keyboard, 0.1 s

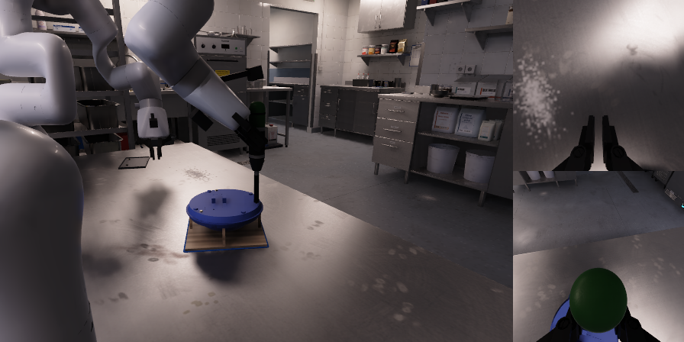R -9 123 623, 66 70 27, 38 0 -93, 33. L -344 263 1040, 12 93 -34, -94 0 -34, 10. Camera 343, 0 30 95, 100 -1 0

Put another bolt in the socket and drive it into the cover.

R> x33 L> a17 f1 w15 i4 q4 j2
